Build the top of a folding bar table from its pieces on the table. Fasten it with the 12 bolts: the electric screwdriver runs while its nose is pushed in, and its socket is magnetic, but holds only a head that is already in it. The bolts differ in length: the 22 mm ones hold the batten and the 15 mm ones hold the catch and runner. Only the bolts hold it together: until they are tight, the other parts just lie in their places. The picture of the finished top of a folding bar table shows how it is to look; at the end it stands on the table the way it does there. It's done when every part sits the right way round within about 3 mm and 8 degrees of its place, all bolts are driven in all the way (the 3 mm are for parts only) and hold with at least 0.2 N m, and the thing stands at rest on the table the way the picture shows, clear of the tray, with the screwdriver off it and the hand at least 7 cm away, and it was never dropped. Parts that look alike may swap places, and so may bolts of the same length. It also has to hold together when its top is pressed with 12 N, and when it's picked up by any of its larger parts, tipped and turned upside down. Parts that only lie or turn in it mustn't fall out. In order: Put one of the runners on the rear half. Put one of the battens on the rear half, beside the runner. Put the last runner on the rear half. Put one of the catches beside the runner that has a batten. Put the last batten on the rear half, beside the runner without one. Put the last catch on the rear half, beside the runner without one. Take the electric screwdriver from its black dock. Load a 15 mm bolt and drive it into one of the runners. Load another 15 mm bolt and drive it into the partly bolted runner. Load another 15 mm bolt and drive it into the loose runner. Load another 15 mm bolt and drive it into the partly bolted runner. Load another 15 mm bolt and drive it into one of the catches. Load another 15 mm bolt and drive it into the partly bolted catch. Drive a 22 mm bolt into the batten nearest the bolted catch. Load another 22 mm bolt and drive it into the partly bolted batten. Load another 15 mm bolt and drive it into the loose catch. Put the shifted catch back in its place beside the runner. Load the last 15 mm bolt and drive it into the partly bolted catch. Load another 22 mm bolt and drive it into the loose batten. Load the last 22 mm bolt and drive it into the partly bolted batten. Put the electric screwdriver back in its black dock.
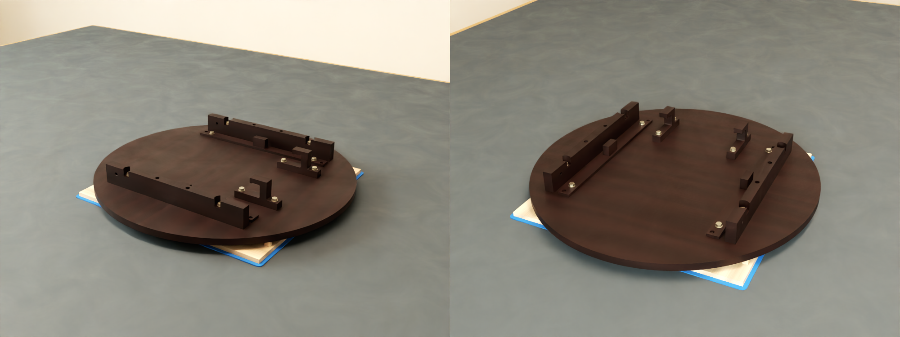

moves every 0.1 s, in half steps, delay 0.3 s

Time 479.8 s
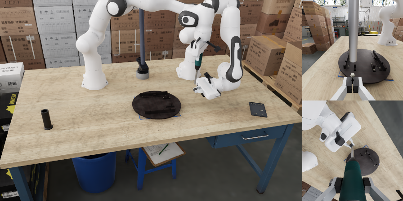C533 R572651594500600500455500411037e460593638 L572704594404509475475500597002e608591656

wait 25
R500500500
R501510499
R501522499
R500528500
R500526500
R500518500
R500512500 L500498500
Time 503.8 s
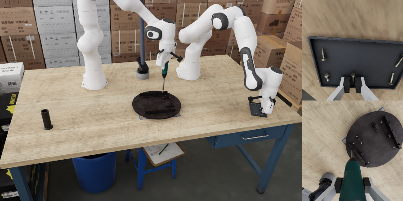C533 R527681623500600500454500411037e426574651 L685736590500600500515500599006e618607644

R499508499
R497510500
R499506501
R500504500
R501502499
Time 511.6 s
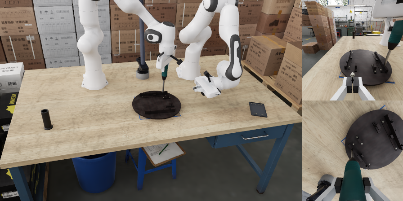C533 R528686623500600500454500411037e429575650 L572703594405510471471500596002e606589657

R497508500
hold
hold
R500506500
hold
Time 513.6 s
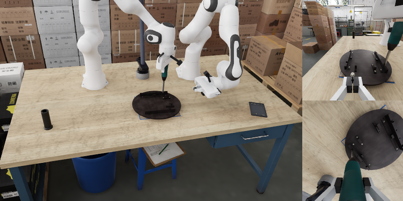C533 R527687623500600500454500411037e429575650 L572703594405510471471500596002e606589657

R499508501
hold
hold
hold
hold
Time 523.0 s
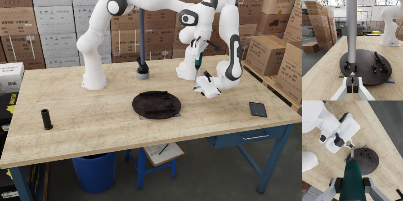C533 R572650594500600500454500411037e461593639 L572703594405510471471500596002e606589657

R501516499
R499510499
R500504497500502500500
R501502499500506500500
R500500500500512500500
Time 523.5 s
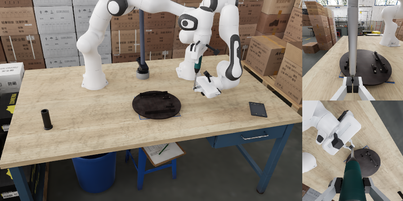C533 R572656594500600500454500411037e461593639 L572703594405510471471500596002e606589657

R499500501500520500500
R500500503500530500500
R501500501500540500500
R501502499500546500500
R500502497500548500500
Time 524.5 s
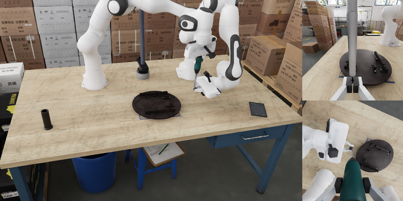C533 R572657594500600500414500449037e462593640 L572703594405510471471500596002e606589657

R499500501499552499500
R500500500500550500500
R501498499500550500500
R500498497500552500500
R500498500500546500500
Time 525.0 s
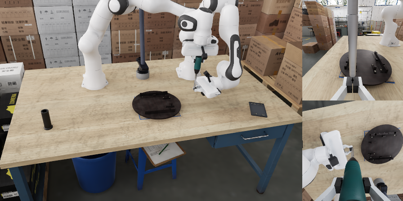C533 R572657594500600500400500495037e462593643 L571703594405510471471500596001e606589657

R500498500500520500500
R500500500500494500500
R500500500500488500500
hold
R501500501500502500500
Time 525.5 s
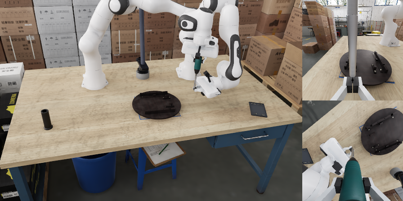C533 R572657594500600500404500527037e463594643 L572703594405510471471500596001e606589657

R501500501500506500500
hold
hold
hold
hold
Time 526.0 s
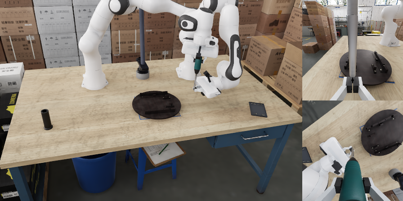C533 R572657594500600500403500525037e463594643 L572703594405510471471500596002e606589657

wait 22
R499496501
R499492501
R500492500500500500500
hold
hold
R500496497500496500500
R499496499500488500500
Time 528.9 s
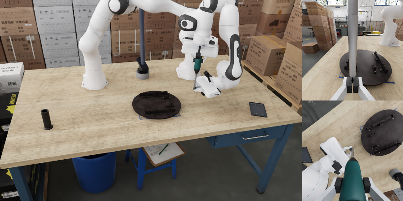C533 R572657594500600499403500526037e463593643 L571702594405510471471500596002e606589657

R497498500500482500500
R499496501500472500500
R503498503500462500500
R501498501500456500500
R500498500500452500500
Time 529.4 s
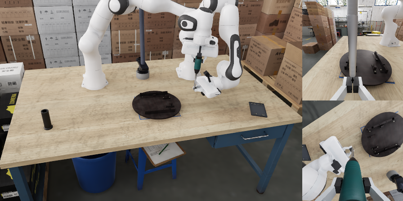C533 R572657594500600500402500518037e462593643 L571703594405510471471500596002e606589657

R499498499501450501500
R499498499501448501500
R500498500500448500500
R500498500500450500500
R500498500500450500500
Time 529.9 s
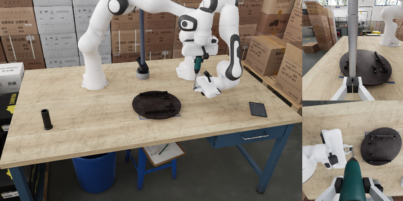C533 R572657594500600500403500477037e462593642 L571703594405510471471500596001e606589657

R500500500501450501500
R500498500500450500500e501502501
R500500500500450500500
R500498500500450500500
R501500501499452501500
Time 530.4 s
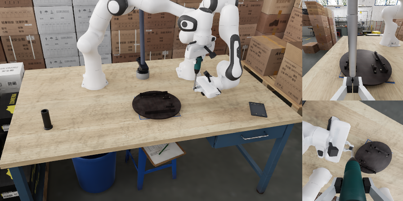C533 R572657594500600500424500435037e461593640 L572703594405510471471500596001e606589657

hold
R500500500500502500500
R500500500500514500500
R501502501
R501502501500498500500
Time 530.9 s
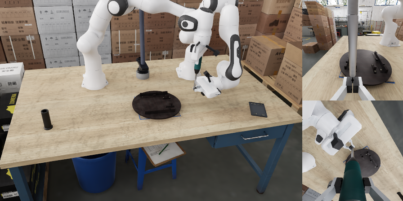C533 R572657594500600500456500410037e461593640 L572703594405510471471500596002e606589657

R500502500500492500500
hold
hold
hold
hold
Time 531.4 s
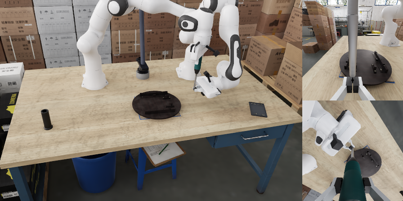C533 R572657594500600500453500412037e461593640 L572703594405510471471500596002e606589657

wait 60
L500500500500500500514
L500500500500500500508
hold
hold
L503500500
L515500505496502498500
R499496501500498500500 L531498509492504494500
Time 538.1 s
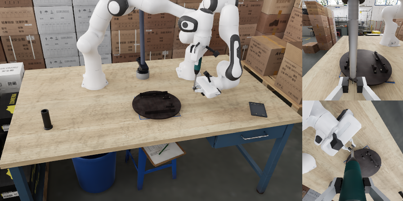C533 R572658594500600500453499411037e462593640 L571703594405510471471500596009e606589657

R486500502501498499500 L548498513479508484500
R469502507 L559498513464514473500
R447506514504502499500 L566500509453520467500
R430510522 L571504505449526466500
R414512525503500500500 L566506501449528466500
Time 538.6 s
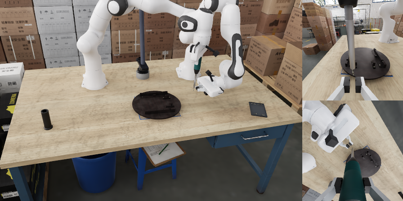C533 R572658594500600500454500411037e461592640 L576703595405512473473505596009e607588659

R406510531503500500500 L565508496449530466500
R401504532 L564508495449532469500
R401502532503502500500 L564508495450534470500
R401498529 L561510495450534473500
R400496528 L558508492450536473500
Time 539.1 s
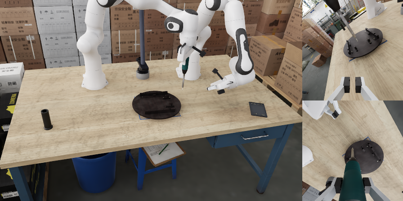C533 R552661600501600502454503411037e444581644 L595704597407532484505555584009e609587662

R401498529 L558508492451538474500
R401500532 L560506491454540474500
R398502532500498503500 L560508491456542476500
R399504529e400500519 L557506488454544477500
R404516529497500503500 L554508488455544479500
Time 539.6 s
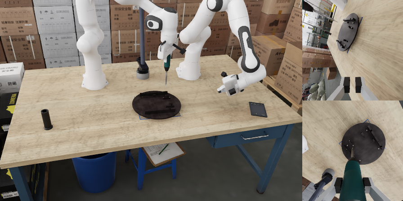C533 R526662608502600503453504412037e420573650 L611706595414550495544579542009e611588661

R414530525497500503500 L554510488457546477500
R440546518497498503500 L556510489458548479500
R467556509497500503500 L556506489460548480500
R486554505 L556508489461550479500
R496542501 L554508488463552478500
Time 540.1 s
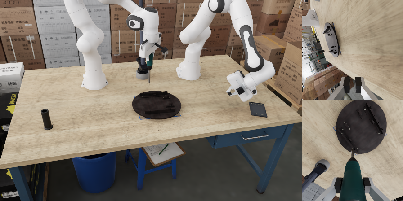C533 R501666616501600501454502411037e395573655 L626708592426567504566574486009e613590660

R500526500 L556508486464552479500
R501514501 L557508488465552480500
L556510486468554481500
R500500500 L554514488470556479500
L556520486471556478500
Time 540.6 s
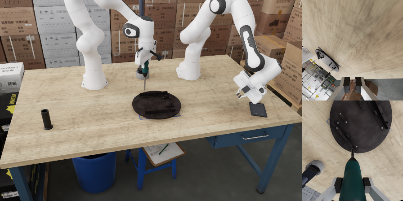C533 R497678618500600500454500411037e397573655 L641710589442581508557547433009e615591659

L558522486472556476500
L556524489475558477500e503510489
L551526490478560477500
L546532490480560475500
L543538490481558474500
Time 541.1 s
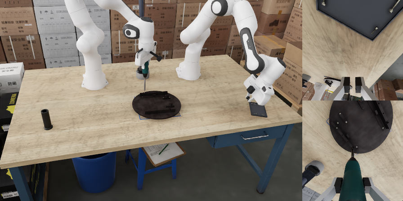C533 R497679618500600500454500411037e398573655 L654713586461592508524519405009e618594658

L536548491483558473500
L527558494485556473500
L517558498489544480500
L510550499495528486500
L506534500497512491500
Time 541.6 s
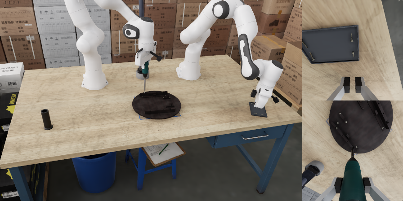C533 R497679618500600500454500411037e398573655 L667721583485599505471500404009e620597655

L500518500
L500506500
hold
hold
hold
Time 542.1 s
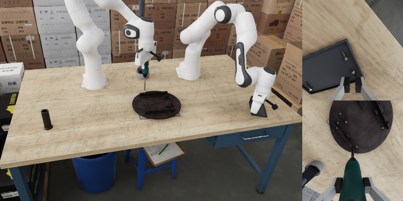C533 R497679618500600500454500411037e398573655 L671733582500600501444500417009e622602651

R500498500500498500500
hold
hold
hold
hold
hold
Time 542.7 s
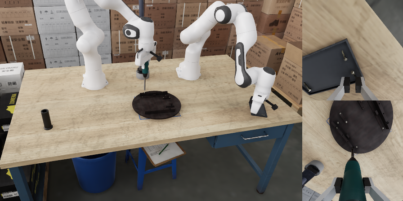C533 R497679618500600500455500411037e398573655 L670733582500600500445500417009e622603651

hold
hold
hold
hold
hold
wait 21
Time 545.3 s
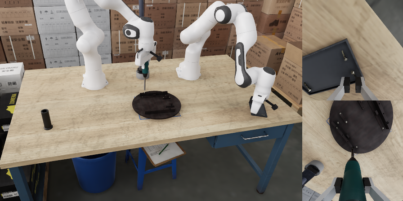C533 R497679618500600500455500411037e398573655 L670733582500600500445500417009e622603651

hold
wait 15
R503500500 L500502500
R504504499 L499506501
R504506499 L497510503
R501506499 L499510501
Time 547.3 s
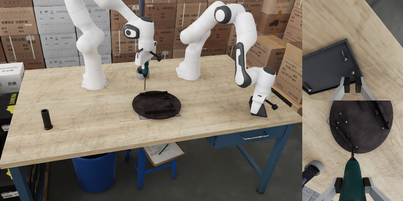C533 R497679618500600500455500411037e398573655 L670733582500600500445500417009e622603651

R500504500 L500508500
R499504501
L500502500
R500500500 L503502503
L504502504
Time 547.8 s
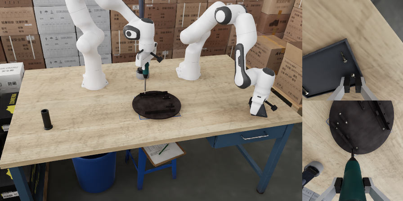C533 R497681617500600500455500411037e400573655 L670735582500600500445500417009e623604650

R499502499 L505500506
L505500506
L504500507
R500504500 L504500507
L505500506
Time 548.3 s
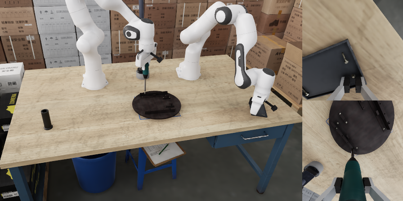C533 R497681617500600500455500411037e400573655 L671735583500600500445500417009e623604651

L504502504
L503500506
L503500506
L503502506
L500500503
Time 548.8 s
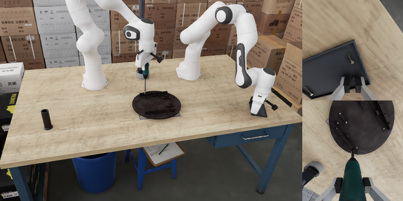C533 R497681617500600500455500411037e400573655 L672735584500600500445500417009e624603651

L499496501
L497492497500490500500
L495492494500458500500
L495494494500430500500
L495496494500416500500
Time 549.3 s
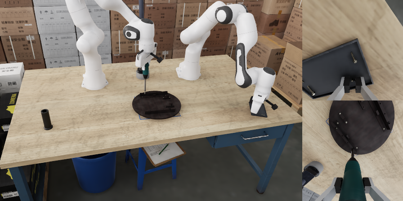C533 R497681617500600500455500411037e400573654 L672735586500600500445500417009e624603652

L496496496500416500500e470500479
L493496493501416499500
L495496494501426499500
L497498497501458499500
hold
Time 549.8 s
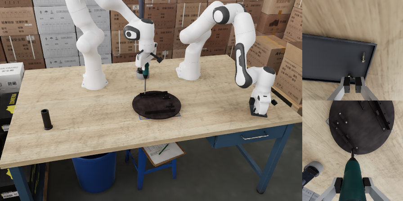C533 R497681617500600500455500411037e400573655 L671734584499600500501500400009e619602649

L500500500499500499500
hold
L500500500
hold
hold
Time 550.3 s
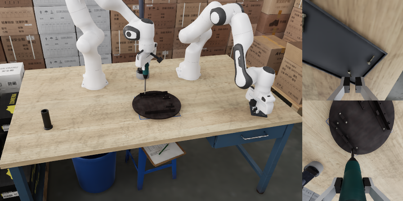C533 R497681617500600500455500411037e400573655 L670733584500600500535500406009e615602646

hold
hold
hold
hold
hold
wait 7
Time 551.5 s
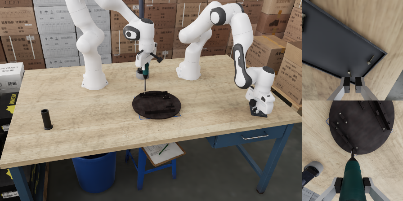C533 R497681617500600500455500411037e400573654 L670733584500600500535500406009e615602647

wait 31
L497502500501490501500
R499498499 L494504500501466501500
R497496497 L494506500500458500500
L497506500
L501506501500492500500
R500498500 L500506500
L500506500
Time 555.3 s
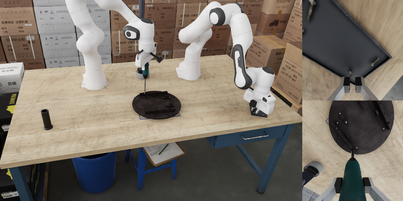C533 R497681617500600500455500411037e400573655 L669734583500600500551500414009e614603645

R499500499 L501506499
L501506499
hold
L500504500
R500500503
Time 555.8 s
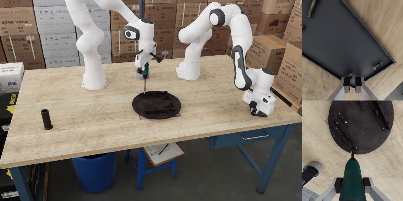C533 R497681617500600500455500411037e400573655 L670735583500600500555500416009e614604645

R501502504
R503504503 L499504501
hold
hold
R500504500
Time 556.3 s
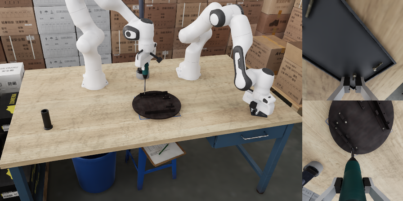C533 R497681617500600500454500411037e399573655 L670736583499600500554500416009e614604644

hold
hold
hold
hold
hold
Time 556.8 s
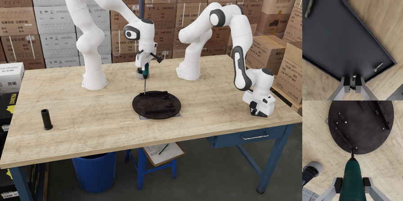C533 R497681617500600500454500411037e400573655 L670736584500600500554500416009e614604644

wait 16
R500502500
R500496500 L499502499
R501490501500500500500
R500490503
R501492504
hold
hold
hold
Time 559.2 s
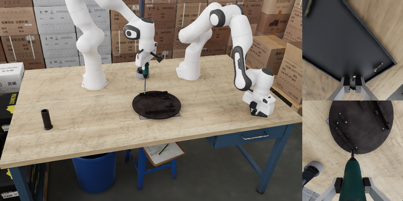C533 R497680617500600500454500411037e399573655 L670736583500600500554500416009e614604644

hold
hold
hold
hold
hold
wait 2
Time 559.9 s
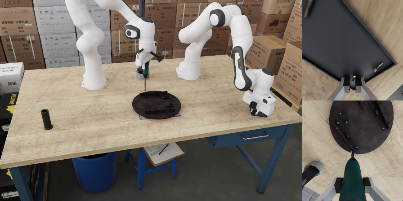C533 R497680618500600500454500411037e399573655 L670736583500600500554500416009e614604644

hold
hold
hold
hold
hold
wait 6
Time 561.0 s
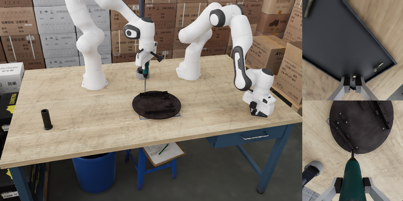C533 R497680618500600500454500411037e399573655 L670736583500600500554500416009e614604644

hold
L499502499500500500491
hold
R499500499
R500504497
L501500501
R501504499
hold
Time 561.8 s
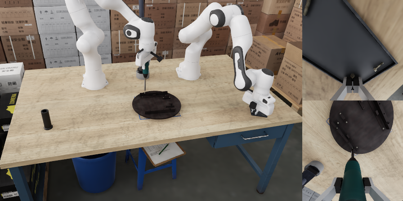C533 R497680618500600500455500411037e399573655 L669736583500600500554500416002e614604644

R500502500
hold
hold
R500502500
R499504501
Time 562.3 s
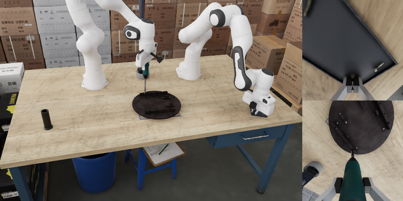C533 R497681617500600500455500411037e400573655 L670736583500600500554500416002e614604644

R499506501
hold
hold
hold
hold
